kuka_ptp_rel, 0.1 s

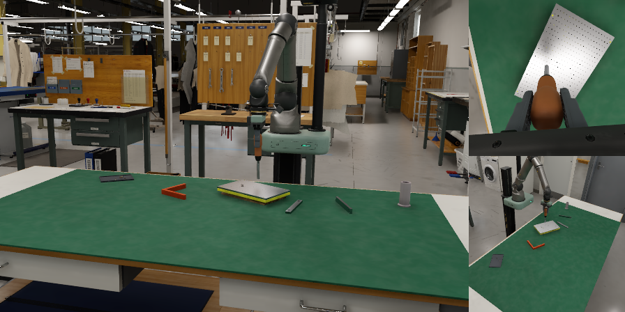R joints -9 23 -19 121 12 37 68, 460 -55 212, 0 0 -100, 100 6 1, 34. Torso joints 575. Base. Camera 2297 287 532, -95 -23 -20, -24 97 1

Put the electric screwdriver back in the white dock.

PTP_REL {A1 -3.06, A2 -0.24, A3 0.05, A4 -0.24, A5 -0.59, A6 0.62, A7 3.84}
GRIP(0.5)
